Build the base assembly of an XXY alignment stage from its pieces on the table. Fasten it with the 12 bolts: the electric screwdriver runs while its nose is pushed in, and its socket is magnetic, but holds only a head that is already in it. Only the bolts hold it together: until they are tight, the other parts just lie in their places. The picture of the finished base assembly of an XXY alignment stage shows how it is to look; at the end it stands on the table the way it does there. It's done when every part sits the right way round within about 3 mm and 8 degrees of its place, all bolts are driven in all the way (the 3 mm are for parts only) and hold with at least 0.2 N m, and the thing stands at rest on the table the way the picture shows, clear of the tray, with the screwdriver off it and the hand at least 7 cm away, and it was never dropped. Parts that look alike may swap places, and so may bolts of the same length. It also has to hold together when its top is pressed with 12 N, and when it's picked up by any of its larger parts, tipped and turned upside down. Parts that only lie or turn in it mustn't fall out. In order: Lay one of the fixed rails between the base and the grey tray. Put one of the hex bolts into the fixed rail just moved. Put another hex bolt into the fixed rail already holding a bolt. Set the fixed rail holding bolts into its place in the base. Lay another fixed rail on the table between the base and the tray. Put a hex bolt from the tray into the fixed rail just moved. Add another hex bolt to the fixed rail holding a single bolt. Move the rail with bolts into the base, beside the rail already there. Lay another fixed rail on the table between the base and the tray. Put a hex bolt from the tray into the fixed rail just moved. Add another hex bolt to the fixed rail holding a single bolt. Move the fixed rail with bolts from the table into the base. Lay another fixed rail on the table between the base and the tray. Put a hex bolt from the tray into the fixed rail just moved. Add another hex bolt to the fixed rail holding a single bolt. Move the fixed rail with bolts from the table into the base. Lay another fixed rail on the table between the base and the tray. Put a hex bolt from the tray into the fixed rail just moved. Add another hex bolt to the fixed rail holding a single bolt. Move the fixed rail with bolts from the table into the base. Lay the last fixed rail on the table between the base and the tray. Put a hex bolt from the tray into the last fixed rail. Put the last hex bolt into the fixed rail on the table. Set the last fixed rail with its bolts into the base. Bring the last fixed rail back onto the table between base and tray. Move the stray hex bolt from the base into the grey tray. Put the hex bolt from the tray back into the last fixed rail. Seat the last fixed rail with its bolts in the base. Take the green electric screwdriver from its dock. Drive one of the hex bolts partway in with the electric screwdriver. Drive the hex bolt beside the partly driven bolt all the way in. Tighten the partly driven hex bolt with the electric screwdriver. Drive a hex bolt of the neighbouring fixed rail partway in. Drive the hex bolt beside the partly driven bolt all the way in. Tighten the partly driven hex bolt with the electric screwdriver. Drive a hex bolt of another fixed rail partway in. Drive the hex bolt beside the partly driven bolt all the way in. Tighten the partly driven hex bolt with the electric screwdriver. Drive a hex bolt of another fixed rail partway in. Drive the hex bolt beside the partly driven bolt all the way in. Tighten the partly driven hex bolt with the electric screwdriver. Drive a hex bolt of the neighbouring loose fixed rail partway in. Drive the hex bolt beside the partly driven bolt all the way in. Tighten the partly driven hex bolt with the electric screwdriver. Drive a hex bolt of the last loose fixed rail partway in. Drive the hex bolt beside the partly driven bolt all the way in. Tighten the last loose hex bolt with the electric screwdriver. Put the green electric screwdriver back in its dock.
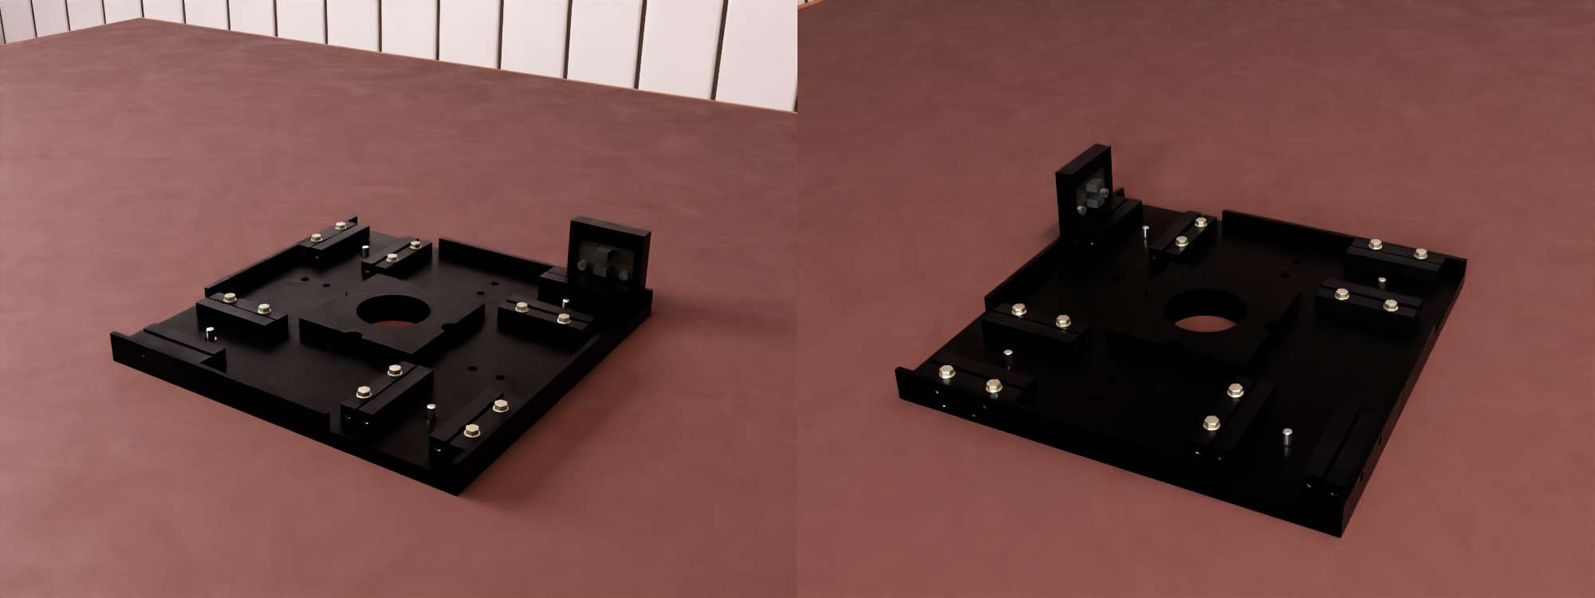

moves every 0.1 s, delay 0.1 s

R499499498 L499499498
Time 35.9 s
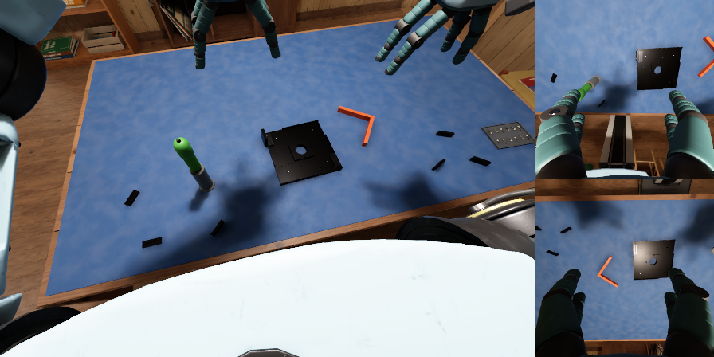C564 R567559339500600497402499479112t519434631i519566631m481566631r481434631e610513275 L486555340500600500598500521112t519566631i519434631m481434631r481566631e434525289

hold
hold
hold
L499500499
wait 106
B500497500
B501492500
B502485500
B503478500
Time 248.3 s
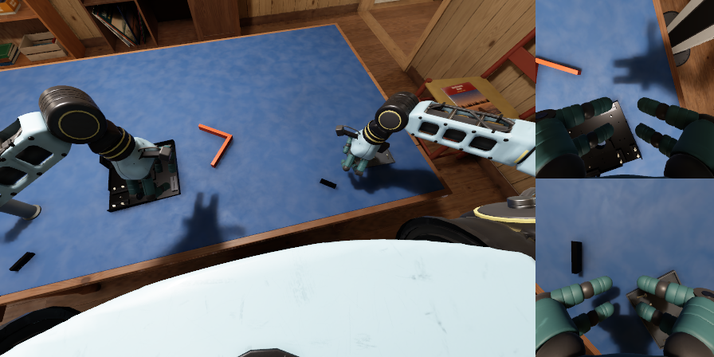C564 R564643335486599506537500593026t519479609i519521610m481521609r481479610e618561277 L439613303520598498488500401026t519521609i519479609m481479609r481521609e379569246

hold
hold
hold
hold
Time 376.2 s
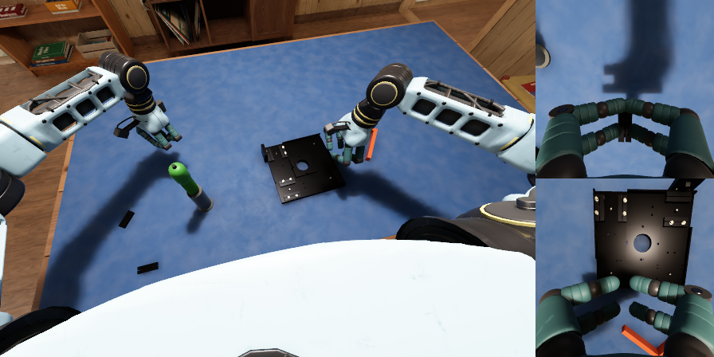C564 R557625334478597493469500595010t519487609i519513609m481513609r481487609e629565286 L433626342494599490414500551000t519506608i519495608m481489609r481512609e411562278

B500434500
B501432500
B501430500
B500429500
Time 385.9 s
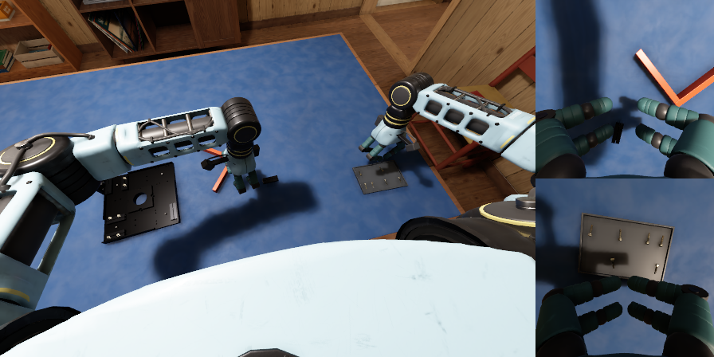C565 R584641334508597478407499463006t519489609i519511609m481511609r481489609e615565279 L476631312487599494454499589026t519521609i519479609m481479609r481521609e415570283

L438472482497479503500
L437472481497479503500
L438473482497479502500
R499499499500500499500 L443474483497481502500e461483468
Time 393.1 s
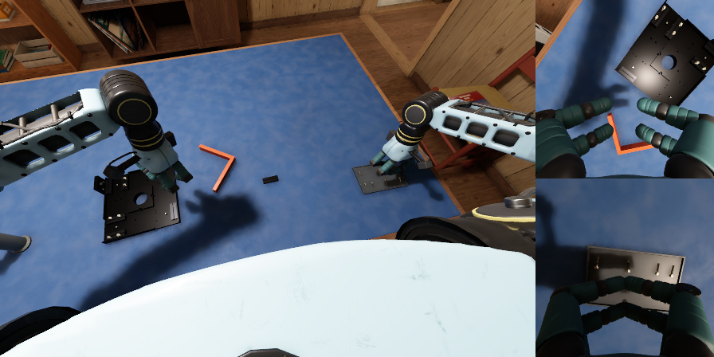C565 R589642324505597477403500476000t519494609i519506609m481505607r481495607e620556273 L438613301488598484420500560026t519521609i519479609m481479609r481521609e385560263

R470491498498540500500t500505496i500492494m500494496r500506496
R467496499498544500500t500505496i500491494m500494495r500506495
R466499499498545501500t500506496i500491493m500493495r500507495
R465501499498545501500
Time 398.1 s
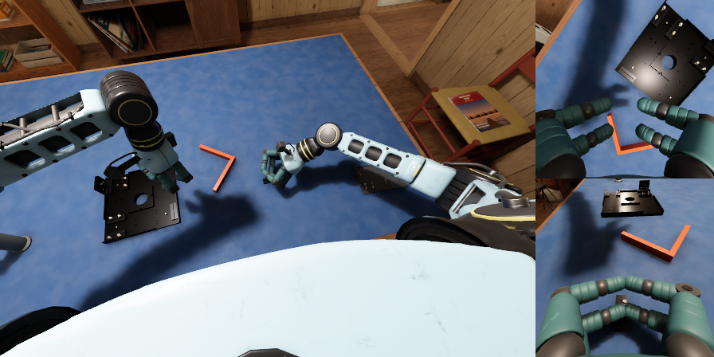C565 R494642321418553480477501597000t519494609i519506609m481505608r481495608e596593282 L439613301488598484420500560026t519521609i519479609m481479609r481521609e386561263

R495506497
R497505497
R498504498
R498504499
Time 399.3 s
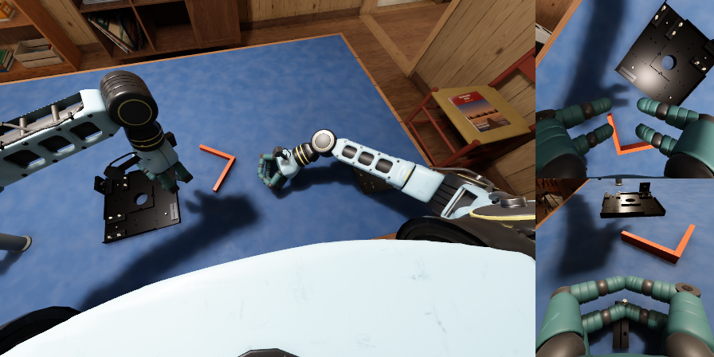C565 R492645321416551480477500597000t519494609i519506609m481505608r481495608e594595282 L439613301488598484420500560026t519521609i519479609m481479609r481521609e386561263

R498500499500500502500t500504497i500494495m500497497r500503497
R499499499499500505500i500493495m500496497r500504497
R500498499498500508500t500505496
R502498500498500512500i500492494m500495496r500505496
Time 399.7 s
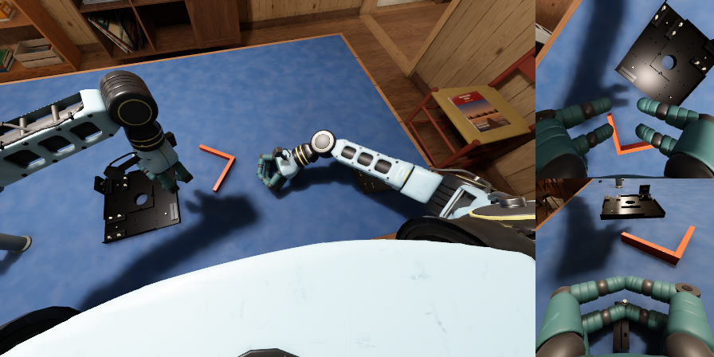C565 R491645320415549479477500597000t519494609i519506609m481504607r481495607e594596281 L439613301488598484420500560026t519521609i519479609m481479609r481521609e386561263

R503498500497501514500t500505496m500494496r500506496
R503498500497501516500t500506496i500491493m500494495r500506495
R503498500496501517500
R504499500496500517500m500494495
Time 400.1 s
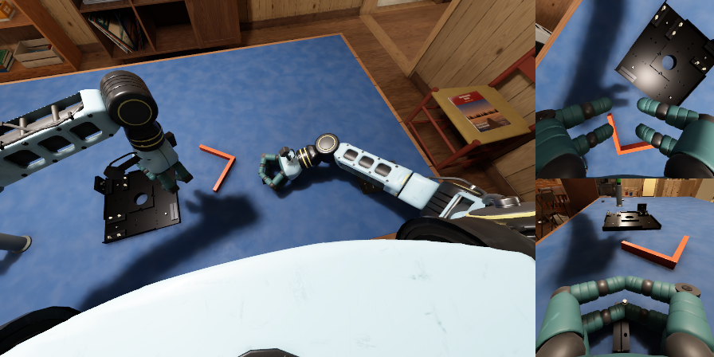C565 R492644321409535479477500597000t519495608i519506609m481504607r481495607e592599278 L439613301488598484420500560026t519521609i519479609m481479609r481521609e386561263

R504499500496500517500t500504497i500493495m500495497r500505497
R504499500496500516500t500502498i500496497m500498499r500502499
R503499499497500512500m500499499r500501499
Rt500502499
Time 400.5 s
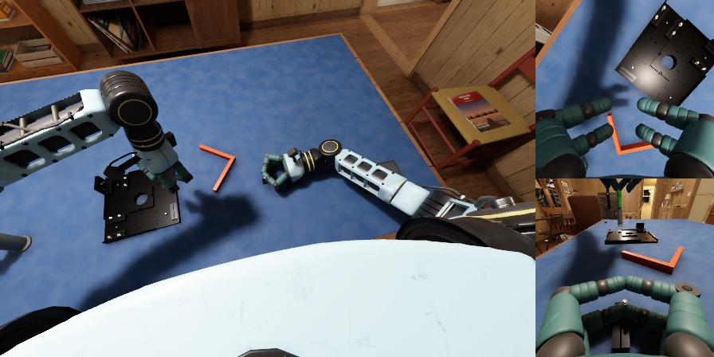C565 R493644321404516477477501597000t519494609i519506609m481504608r481495608e588604275 L439613301488598484420500560026t519521609i519479609m481479609r481521609e386561263

hold
hold
Rt500503498
hold
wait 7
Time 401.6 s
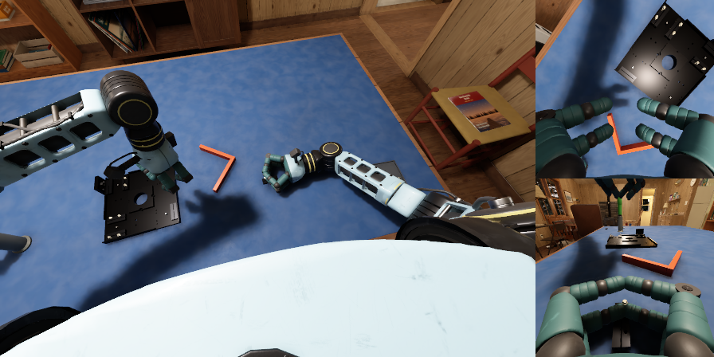C565 R493644321404513477477501597000t519494609i519506609m481504607r481495607e587604274 L439613301488598484420500560026t519521609i519479609m481479609r481521609e386561263

hold
hold
Ri500495497m500498499r500502499
Rt500504497i500494496m500497498r500503498
Rm500496497
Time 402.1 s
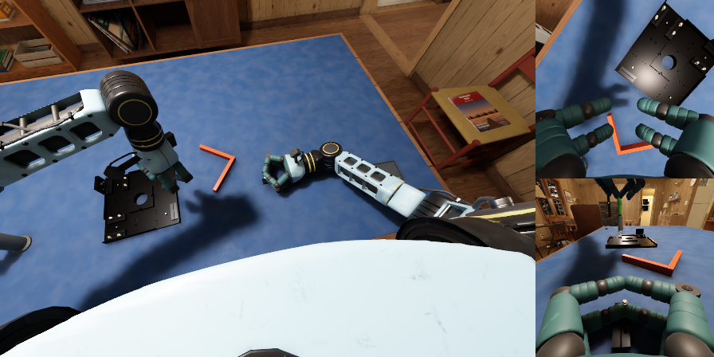C565 R493644321404513477477501597000t519494609i519506609m481504607r481495607e587604274 L439613301488598484420500560026t519521609i519479609m481479609r481521609e386561263

Rt500505497i500493495r500504497
Rt500503498i500496497m500499499r500501499
hold
hold
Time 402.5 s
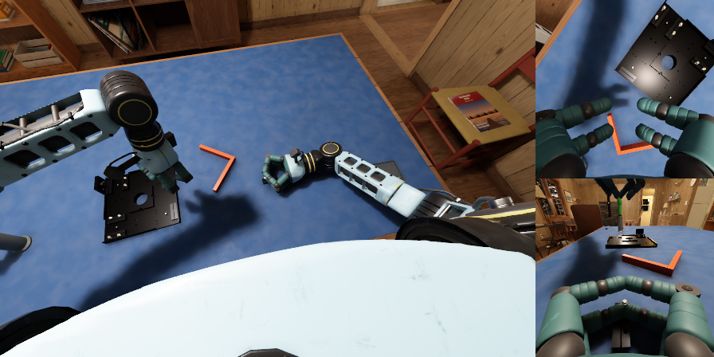C565 R493644321404513477477501597000t519495609i519506609m481504607r481496607e587604274 L439613301488598484420500560026t519521609i519479609m481479609r481521609e386561263

Rt500501499i500497498m500500499r500500499
Rt500497500i500502499m500504501r500496501
Rt500494500i500506500m500508502r500492502
Rt500494500i500507500m500508502r500492502
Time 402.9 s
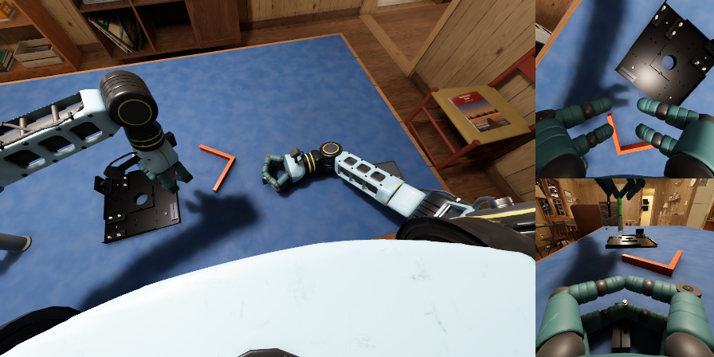C565 R493644321404513477477501597000t519492609i519508609m481507608r481493608e587604274 L439613301488598484420500560026t519521609i519479609m481479609r481521609e386561263

Rt500495500
hold
Ri500501500
hold
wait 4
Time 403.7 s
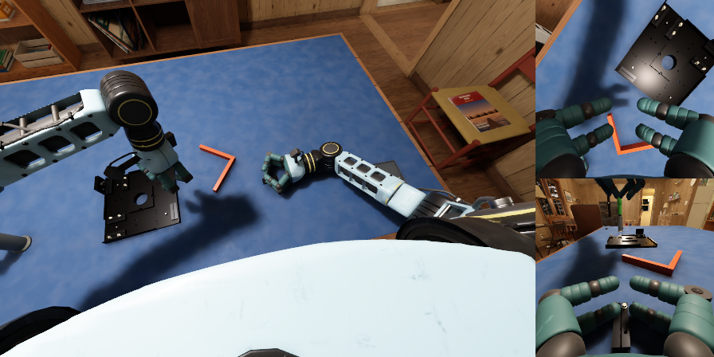C565 R493644321404513477477501597010t519487609i519513609m481513609r481487609e587604274 L439613301488598484420500560026t519521609i519479609m481479609r481521609e386561263

R501499500
R503498500
R506495501
R510491501
R515485502500499499500
R521478503501497498500t500502500i500498500m500498500r500502500
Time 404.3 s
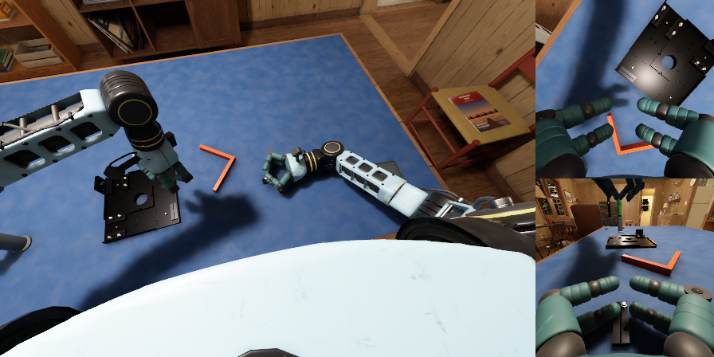C565 R495642321404513477477501597010t519487609i519513609m481513609r481487609e590603274 L439613301488598484420500560026t519521609i519479609m481479609r481521609e386561263

R527472504502493495500t500501500i500498499m500497499r500502499
R533468506503487491500t500503498i500494497m500494497r500506497e522473519
R540471508506480486500t500505496i500491494m500491494r500509494
R546477510508473482500t500501501i500500501m500501501r500500501
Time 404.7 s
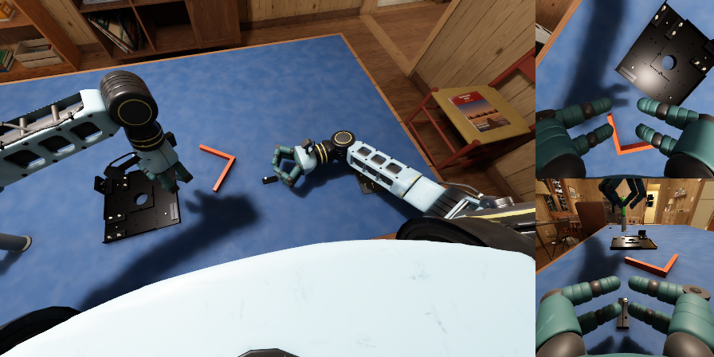C565 R502635322406518472472500596007t519488608i519511608m481510608r481489608e595598276 L439613301488598484420500560026t519521609i519479609m481479609r481521609e386561263

R551487511512468479500t500499502
R555496511514465477500r500496503
R557503511518463476500
R559507510520462477500
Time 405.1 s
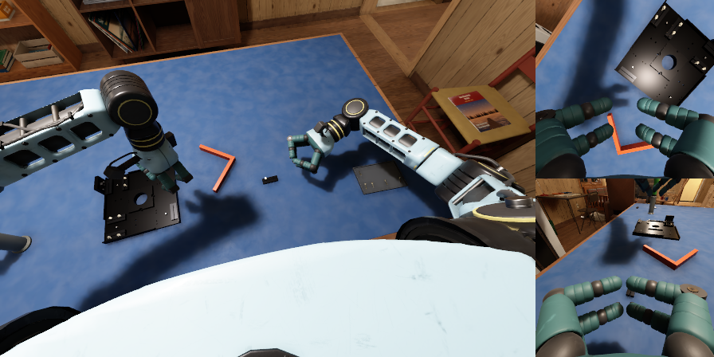C565 R519631325427543447441499580005t519489609i519510609m481510609r481490609e596588289 L438613301488598484420500560026t519521609i519479609m481479609r481521609e386561263

R560509510522461479500
R560510510524461481500
R559510510526461484500
R559510510528461486500
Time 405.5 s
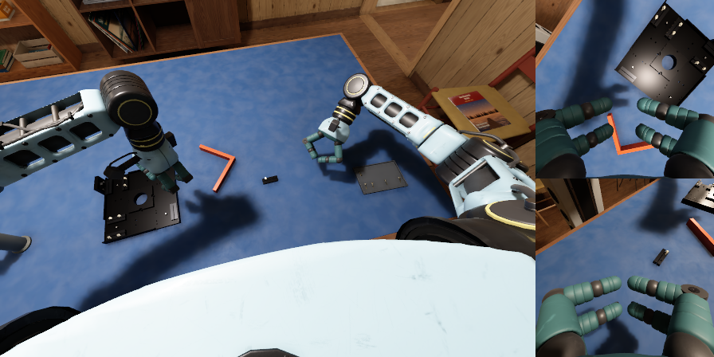C565 R538635327463569438414498551006t519489609i519511609m481511609r481489609e596582294 L439613301488598484420500560026t519521609i519479609m481479609r481521609e386561263

R560510509529461490500
R561510509529461492500
R558510508528464495500
R552510506526467498500
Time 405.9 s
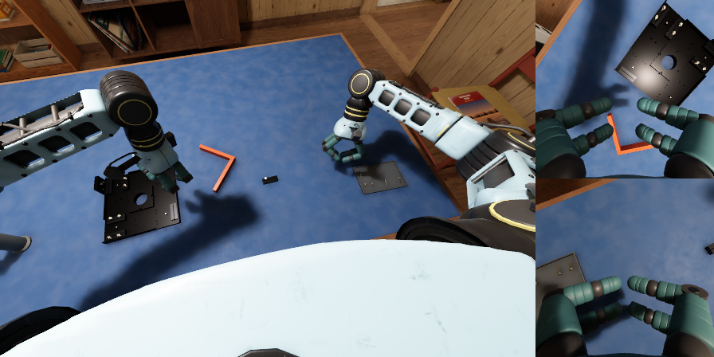C565 R557639330493589454401498512006t519489609i519511609m481511609r481489609e604575290 L439613301488598484420500560026t519521609i519479609m481479609r481521609e386561263

R541507504521473500500
R530504502515480500500
R518502501509487500500
hold
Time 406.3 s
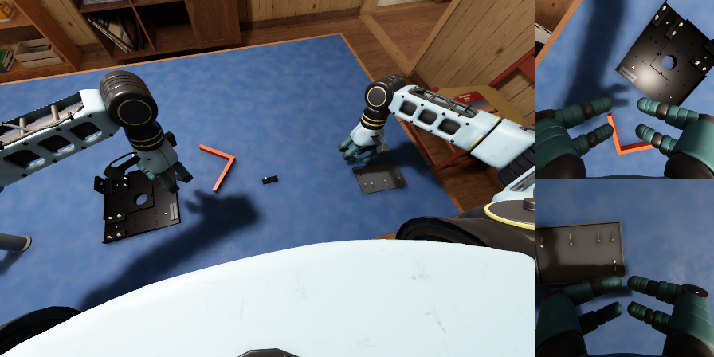C565 R569641332504597474401499484006t519489609i519511609m481511609r481489609e612569283 L438613301488598484420500560026t519521609i519479609m481479609r481521609e385561263

R504500500
R501499499501499500500
hold
R500499499
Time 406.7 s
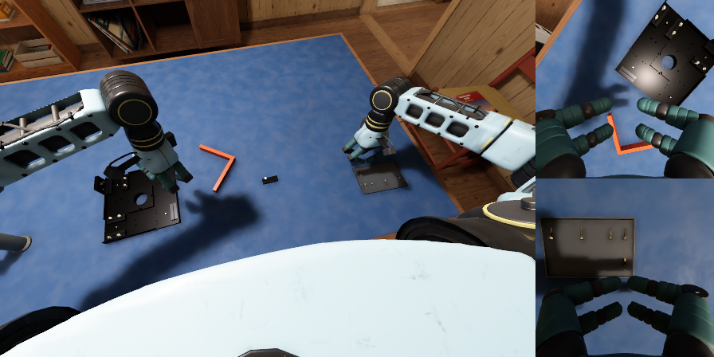C565 R571642333505597477402500479006t519489609i519511609m481511609r481489609e612568282 L438613301488598484420500560026t519521609i519479609m481479609r481521609e386561263

hold
hold
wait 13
R500500497
R501501494
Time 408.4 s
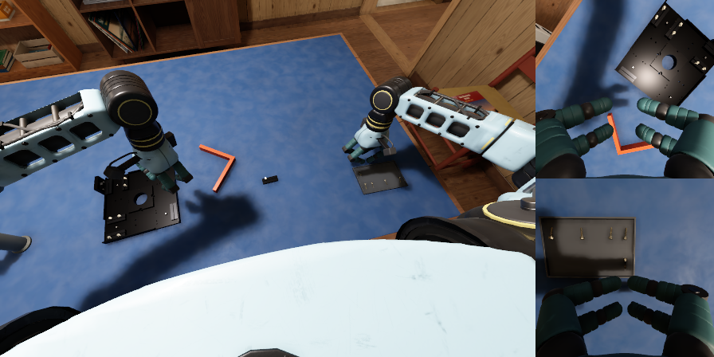C565 R571642333505597477402500480006t519489609i519511609m481511609r481489609e612568282 L438613301488598484420500560026t519521609i519479609m481479609r481521609e386561263

R502503487500501500500
R503506478
R504510471
R506512469500501500500
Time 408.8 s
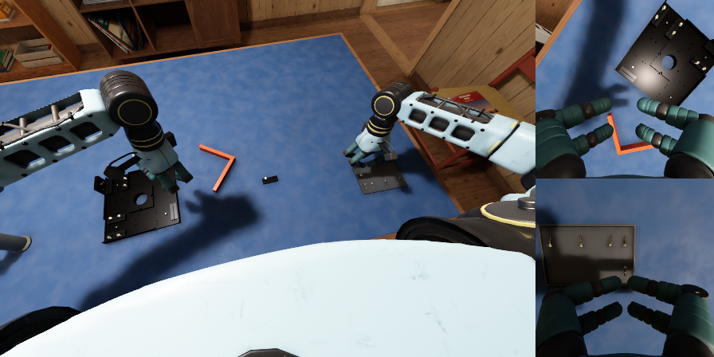C565 R572643327505597477402500480006t519489609i519511609m481511609r481489609e615566280 L439613301488598484420500560026t519521609i519479609m481479609r481521609e386561263

R506514472
R504516479
R502516487500501501500
R501514493
